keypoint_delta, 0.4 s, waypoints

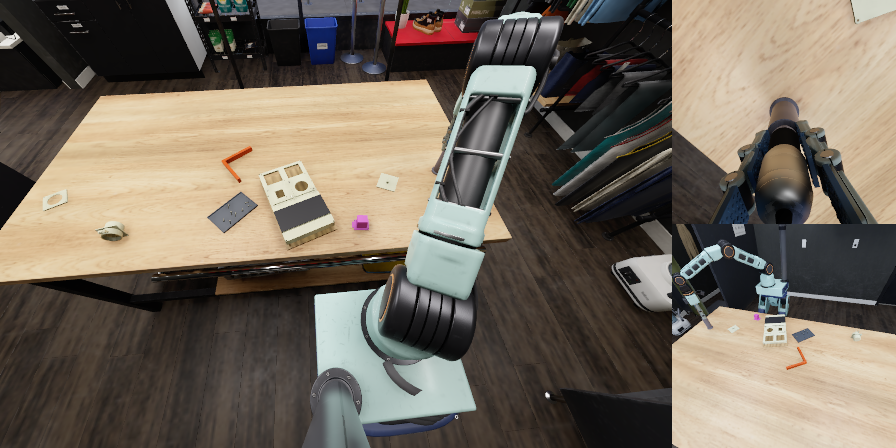R 406 542 630, 0 100 0, -92 0 40, 31. Base. Camera 1428, 0 87 50, 100 0 0

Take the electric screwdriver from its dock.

R501460501490500505511501496 B500500500
